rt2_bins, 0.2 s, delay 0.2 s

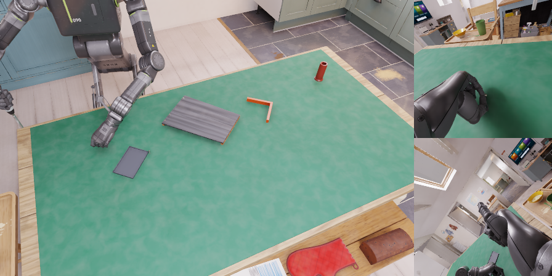R 525 -218 1069, 17 98 7, 98 -18 10, 0, tips 65 95 80, 22 40 71, 5 38 71, -12 35 68, -28 43 72. L 552 16 773, -22 -28 -93, -79 62 0, 0, tips 18 -41 105, 19 -53 107, 6 -45 62, -10 -43 56, -22 -42 51. Base. Camera 1472 370 1826, -64 9 -76, 14 99 1

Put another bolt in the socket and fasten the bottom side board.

0 122 141 130 132 126 133 255 128 128 128 128 128 128 128 128 128 128 128 128 128 128 128 111 147 144 102 148 142 255 128 128 128 128 128 128 128 128 128 128 128 128 128 128 128 128 128 128
